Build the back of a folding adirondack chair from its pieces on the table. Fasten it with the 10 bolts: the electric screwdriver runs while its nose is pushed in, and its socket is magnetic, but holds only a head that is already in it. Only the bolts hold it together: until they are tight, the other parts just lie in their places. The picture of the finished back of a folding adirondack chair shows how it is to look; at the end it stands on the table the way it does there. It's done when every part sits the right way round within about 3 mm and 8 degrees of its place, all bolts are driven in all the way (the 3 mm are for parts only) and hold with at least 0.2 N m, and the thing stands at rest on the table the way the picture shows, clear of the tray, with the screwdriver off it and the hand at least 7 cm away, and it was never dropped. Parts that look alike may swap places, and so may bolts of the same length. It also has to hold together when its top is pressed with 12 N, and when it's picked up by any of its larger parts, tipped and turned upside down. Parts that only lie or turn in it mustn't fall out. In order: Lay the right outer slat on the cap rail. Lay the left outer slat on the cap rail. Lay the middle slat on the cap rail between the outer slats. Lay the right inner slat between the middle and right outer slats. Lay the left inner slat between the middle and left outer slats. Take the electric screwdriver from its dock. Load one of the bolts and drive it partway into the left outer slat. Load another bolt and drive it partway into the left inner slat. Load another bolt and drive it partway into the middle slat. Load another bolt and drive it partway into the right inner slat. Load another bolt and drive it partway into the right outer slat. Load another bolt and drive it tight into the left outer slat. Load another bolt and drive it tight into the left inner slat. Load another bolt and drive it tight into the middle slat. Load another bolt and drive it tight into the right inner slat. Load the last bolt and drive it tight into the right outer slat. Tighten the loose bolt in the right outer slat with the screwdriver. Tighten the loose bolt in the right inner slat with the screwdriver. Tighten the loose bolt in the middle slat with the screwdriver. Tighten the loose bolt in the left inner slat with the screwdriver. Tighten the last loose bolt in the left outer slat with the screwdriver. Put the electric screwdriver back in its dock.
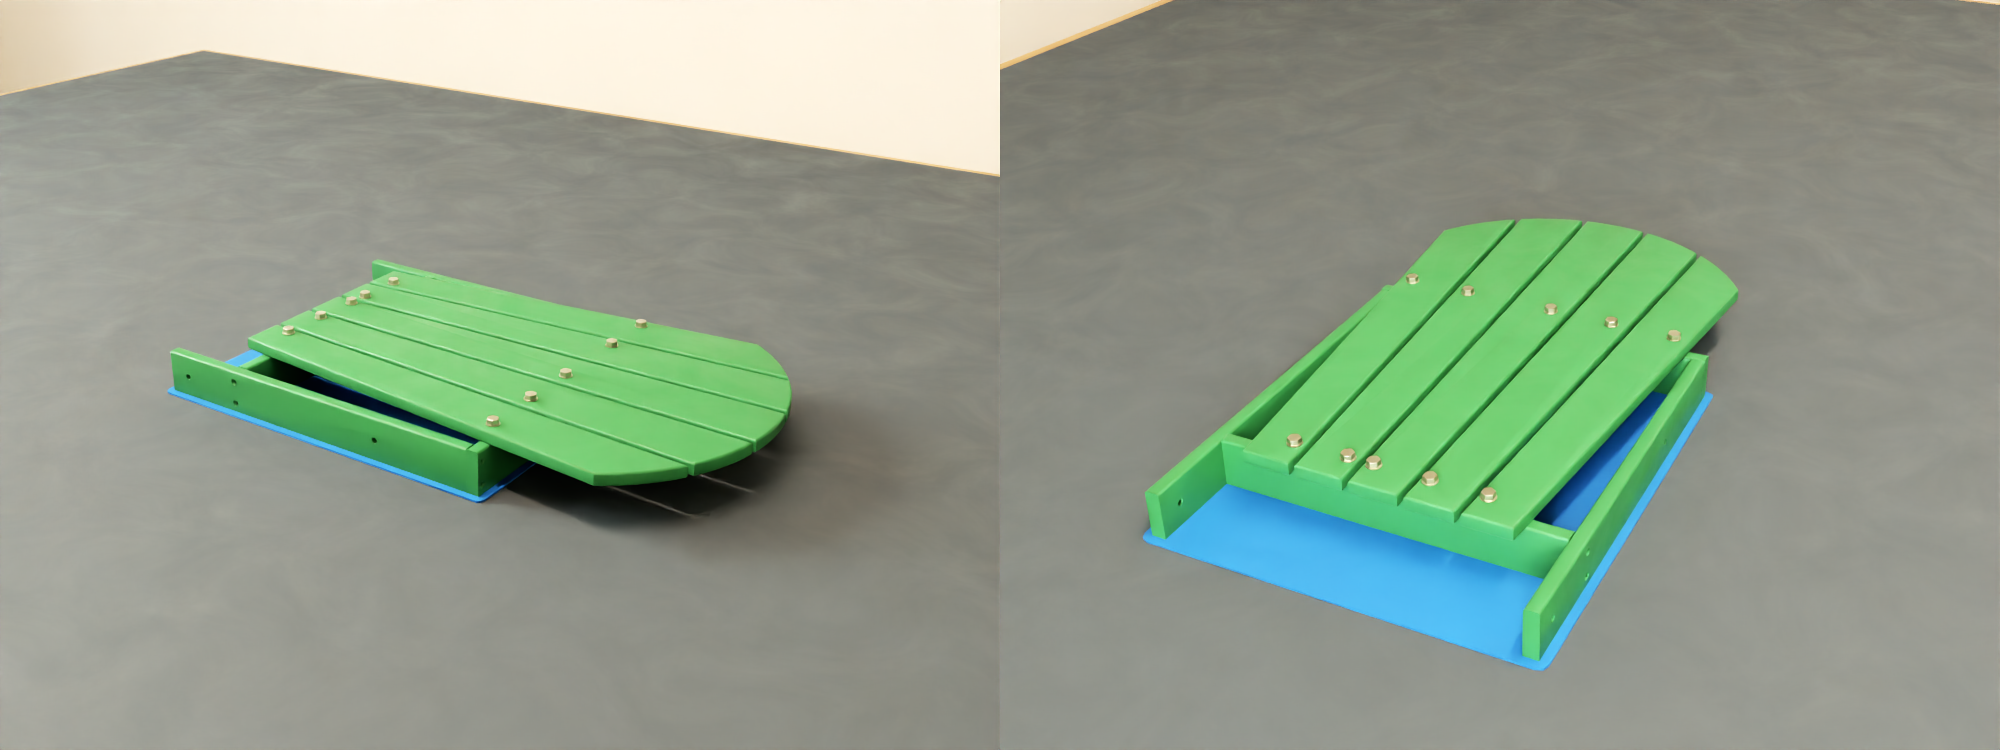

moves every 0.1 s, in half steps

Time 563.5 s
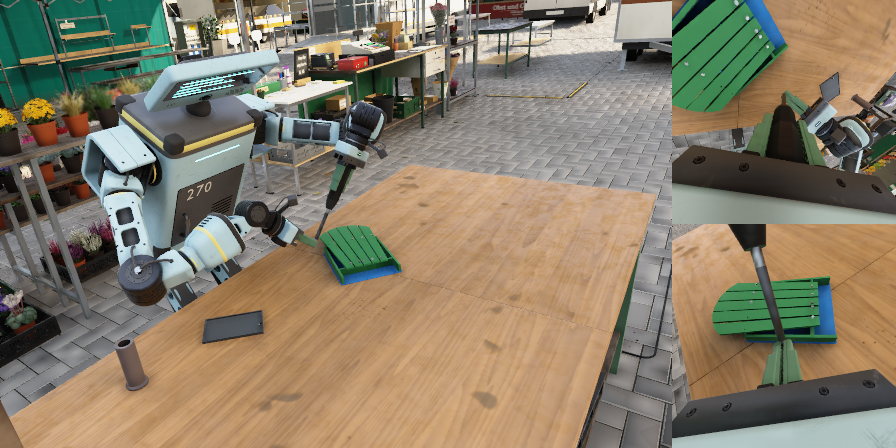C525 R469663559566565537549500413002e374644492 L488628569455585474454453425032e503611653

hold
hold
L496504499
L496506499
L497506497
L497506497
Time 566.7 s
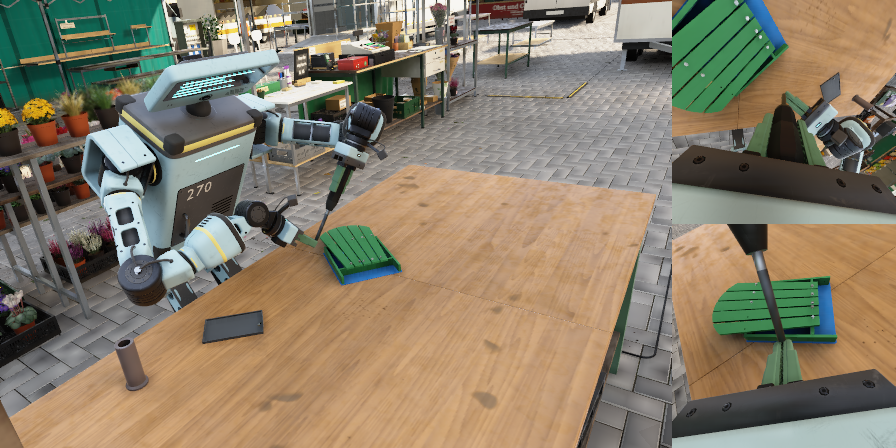C525 R469663559566565537549500413002e374644492 L487629569455586474453453425031e502613653

R501496501
hold
hold
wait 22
R501496501501500499520
hold
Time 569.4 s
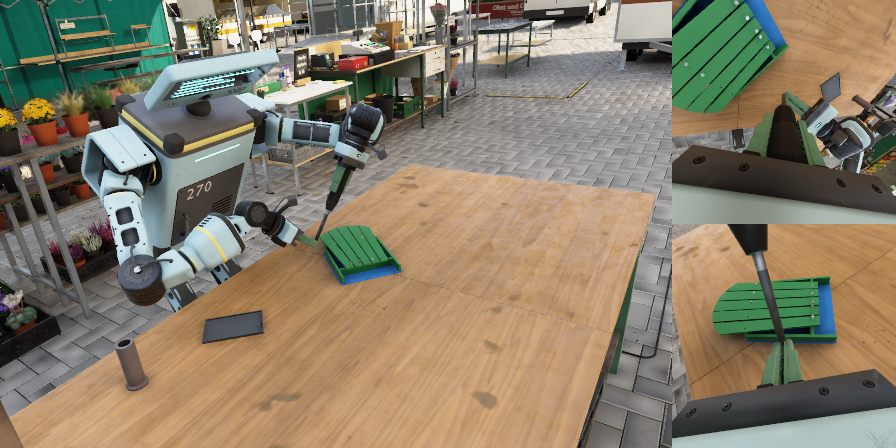C525 R469663559566565537549500413010e374644492 L487629569455586475453453425031e502613652

hold
R500502500
hold
hold
R499500499 L501496501
R494496497 L504492501
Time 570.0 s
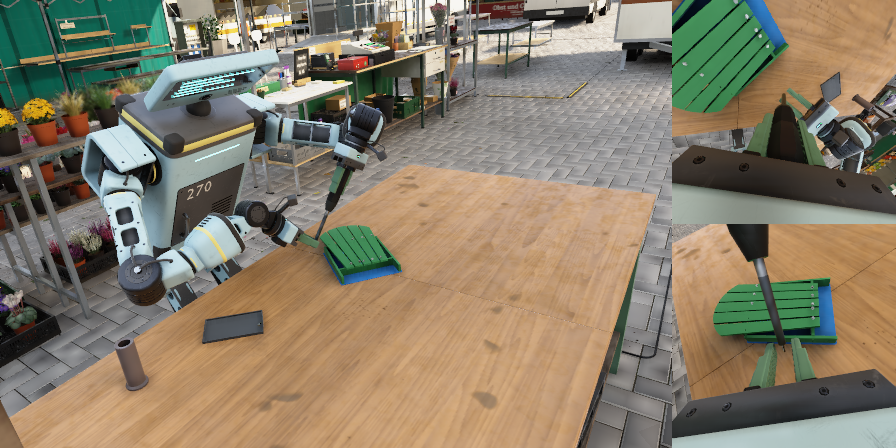C525 R469662559566565538549500413022e374644492 L487629568455585475453453425031e502614652

R490494496 L507484504
R490494496500498500500 L509474508500500497500
R499500504500494500478 L509466517503500494500
R518510516499492499500 L507462528506500487500
R538522532500488500500 L501466541512500478500e507448522
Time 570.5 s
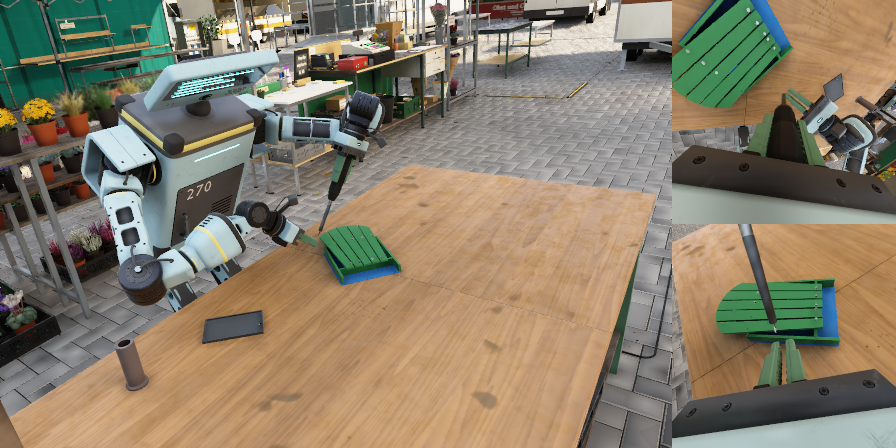C525 R471663561565565541553500415000e374644492 L489622573461589478450459423031e503609653

R559530545500486500500 L494478551516500471500e507432534
R568534551500486500500 L490496556518500468500e505432539
R562538548500486500500 L486520557520500466500e500448538
R548536536500488500500 L487536553518500468500
R529532521 L488548546517500472500
